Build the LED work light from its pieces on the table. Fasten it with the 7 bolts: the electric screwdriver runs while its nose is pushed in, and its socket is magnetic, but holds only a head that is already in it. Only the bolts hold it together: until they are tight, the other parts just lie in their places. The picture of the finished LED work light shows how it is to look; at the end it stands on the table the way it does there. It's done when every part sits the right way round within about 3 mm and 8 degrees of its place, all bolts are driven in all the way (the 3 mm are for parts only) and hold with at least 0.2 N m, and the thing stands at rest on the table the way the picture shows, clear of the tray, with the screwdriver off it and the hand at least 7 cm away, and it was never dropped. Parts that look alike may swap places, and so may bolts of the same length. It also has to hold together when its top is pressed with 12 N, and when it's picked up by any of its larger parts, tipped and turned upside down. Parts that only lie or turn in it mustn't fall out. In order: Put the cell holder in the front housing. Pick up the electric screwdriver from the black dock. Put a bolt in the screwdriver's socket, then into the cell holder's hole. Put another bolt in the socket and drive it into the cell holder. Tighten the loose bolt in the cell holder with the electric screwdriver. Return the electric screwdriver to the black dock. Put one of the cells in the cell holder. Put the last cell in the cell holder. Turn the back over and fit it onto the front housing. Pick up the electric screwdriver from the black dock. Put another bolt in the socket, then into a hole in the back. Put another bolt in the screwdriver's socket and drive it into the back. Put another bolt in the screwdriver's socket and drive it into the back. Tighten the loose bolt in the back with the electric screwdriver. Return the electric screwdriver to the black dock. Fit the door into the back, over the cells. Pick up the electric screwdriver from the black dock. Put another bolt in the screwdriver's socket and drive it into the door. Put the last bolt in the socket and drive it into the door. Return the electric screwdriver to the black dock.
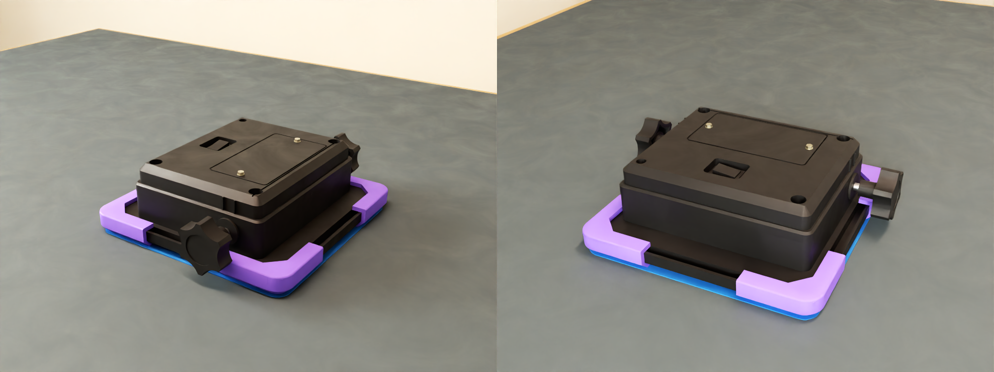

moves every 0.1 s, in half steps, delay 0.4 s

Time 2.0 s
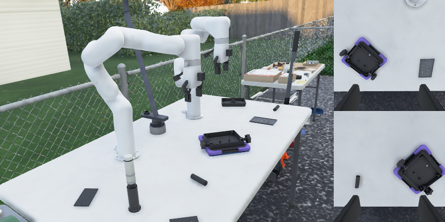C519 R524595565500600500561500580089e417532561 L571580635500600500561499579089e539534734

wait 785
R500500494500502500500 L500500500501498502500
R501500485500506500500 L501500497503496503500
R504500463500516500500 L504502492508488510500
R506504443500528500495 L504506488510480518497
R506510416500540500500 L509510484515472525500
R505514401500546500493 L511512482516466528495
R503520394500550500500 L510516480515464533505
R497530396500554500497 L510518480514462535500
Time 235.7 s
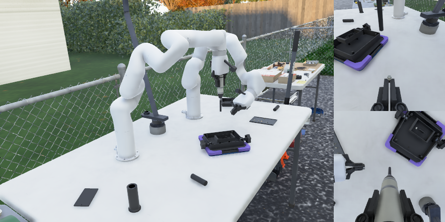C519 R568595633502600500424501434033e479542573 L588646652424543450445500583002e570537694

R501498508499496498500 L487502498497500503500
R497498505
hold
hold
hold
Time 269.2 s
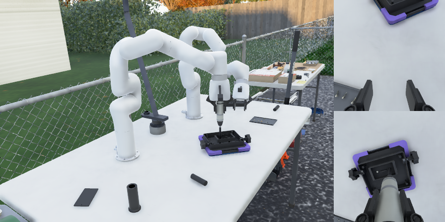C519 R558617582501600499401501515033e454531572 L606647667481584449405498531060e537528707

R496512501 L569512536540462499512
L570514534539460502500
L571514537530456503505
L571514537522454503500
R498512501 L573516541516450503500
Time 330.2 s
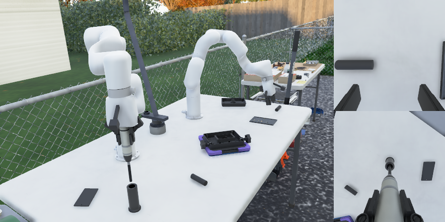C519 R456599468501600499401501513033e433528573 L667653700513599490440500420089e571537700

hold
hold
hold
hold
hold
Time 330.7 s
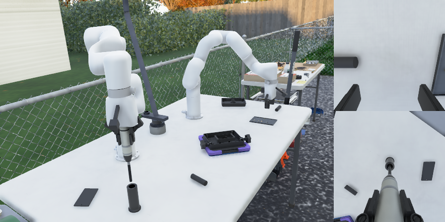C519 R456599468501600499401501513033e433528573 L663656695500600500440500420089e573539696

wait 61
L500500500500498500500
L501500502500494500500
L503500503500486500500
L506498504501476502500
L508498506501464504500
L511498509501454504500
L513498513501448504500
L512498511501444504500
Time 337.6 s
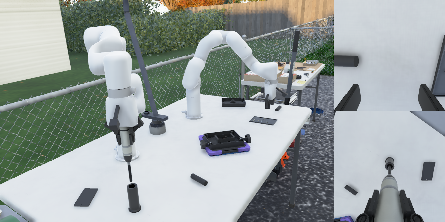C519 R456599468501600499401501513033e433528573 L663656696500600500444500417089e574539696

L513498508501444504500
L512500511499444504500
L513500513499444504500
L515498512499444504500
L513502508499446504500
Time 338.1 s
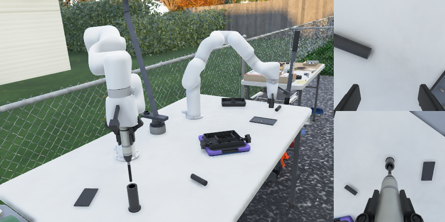C519 R456599468501600499401501513033e433528573 L666656698497600501481500402089e576541694

L514500510499446504500
L512498511497444505500
L512498511497444503500
L514500510497444503500
L514502510497444503500
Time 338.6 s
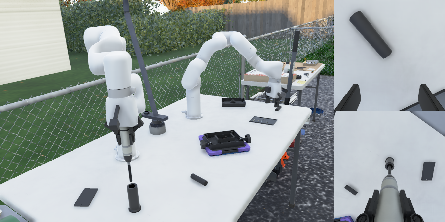C519 R456599468501600499401501513033e433528573 L669656701493600498531500405089e580544693

L513500508497444503500
L514500510496444501500
L514500510496446501500
L514502510496446501500
L515502512494444502500
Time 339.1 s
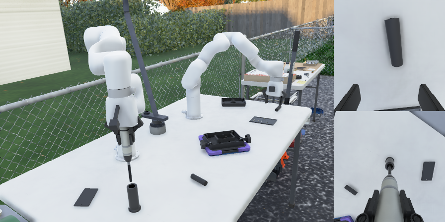C519 R456599468501600499401501513033e433528573 L672656703492599492574500432089e583547692

L516502509494444500500
L514500510496444499500
L514502510496444499500
L513502513496444499500
L512502511496446499500
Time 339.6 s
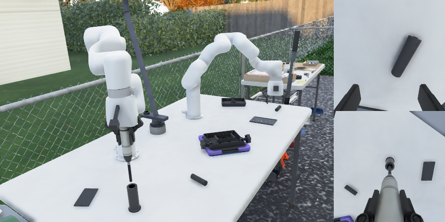C519 R456599468501600499401501513033e433528573 L676656706496599486597500477089e585549692

L514502510496444499500
L515504512497444497500
L513504513497444497500
L513502508497444497500
L514502510497448497500
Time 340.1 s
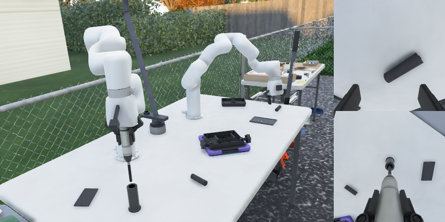C519 R456599468501600499401501513033e433528573 L680656709505598482596500526089e586549691

L511504507497460499500
L508502506499470498500
L506500504499482498500
L502502499499490498500
hold
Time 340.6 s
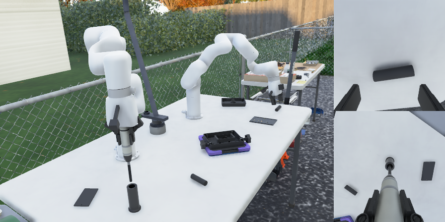C519 R456599468501600499401501513033e433528573 L683657711516597484572500569089e585550689

hold
hold
hold
hold
hold
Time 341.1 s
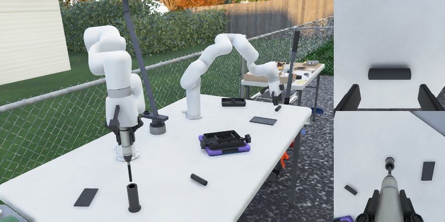C519 R456599468501600499401501513033e433528573 L684658712519597486560499580089e585550687

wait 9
L500504500
L502510499
L503520501
L503526501
L501526502
L500518500
L501510502
L498508501
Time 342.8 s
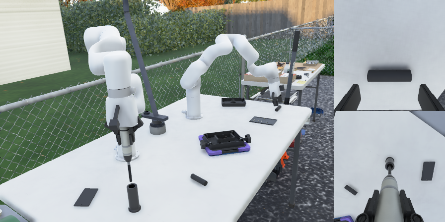C519 R456599468501600499401501513033e433528573 L685659712519597486560499580089e586551687

hold
hold
hold
L500500500500500500460
L500500500500500500460
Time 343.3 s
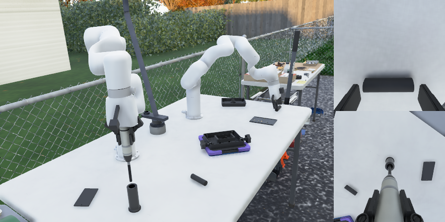C519 R456599468501600499401501513033e433528573 L685664712519597486560499580089e588553687

L500500500500500500460
L500500500500500500460
L500500500500500500490
L500500500500500500490
L500500500500500500490
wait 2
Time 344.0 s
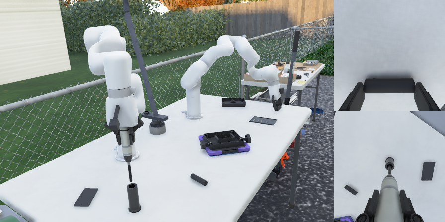C519 R456599468501600499401501513033e433528573 L685664713519597486560499580079e588553687

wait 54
L500496500
L499490498500502500500
L498480494500504500500
L495472485501510502500
L486466471501520502500
L479464456503532501500
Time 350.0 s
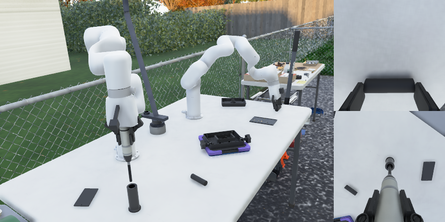C519 R456599468501600499401501513033e433528573 L684664712519597486560499580079e588553687

L468470441503544501500
L462476430503550503500
L457480428503554503500
L452480425503556503500
L448480427503558503500
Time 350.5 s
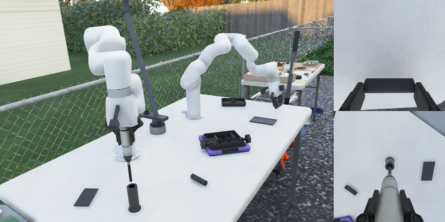C519 R456599468501600499401501513033e433528573 L682657707517597484571499571079e583548687

L449480428503556503500
L447480429503556501500
L449482428503554501500
L447486429503554501500
L446488434504554501500
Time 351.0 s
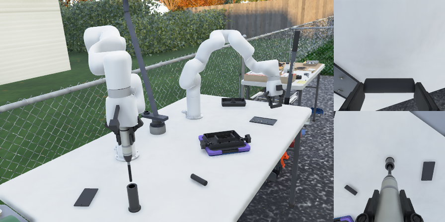C519 R456599468501600499401501513033e433528573 L671651688507598481596499530079e574542687

L442486435504556499500
L441486431504558499500
L443488437504556499500
L442490435503556501500
L441488431502556499500
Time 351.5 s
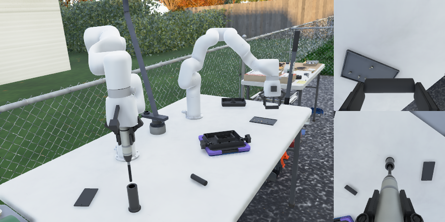C519 R456599468501600499401501513033e433528573 L657647671497599483598500481079e565537688

L441488431504556499500
L439490432503556497500
L441492435501554497500
L440492440501554497500
L436492439501556497500
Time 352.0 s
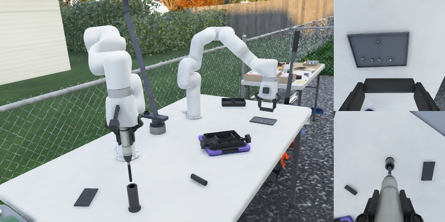C519 R456599468501600499401501513033e433528573 L642644653491599489576500435079e558534689

L434494440501556497500
L438492440501556497500
L437492439501556497500
L435492437501556497500
L436496439499556496500
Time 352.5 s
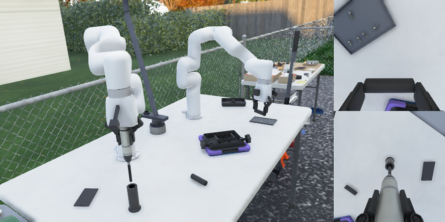C519 R456599468501600499401501513033e433528573 L626641636490599496535500406079e552532690

L438496440499556496500
L436500441499554496500
L434502440499554496500
L431504439499556496500
L432504440497556497500
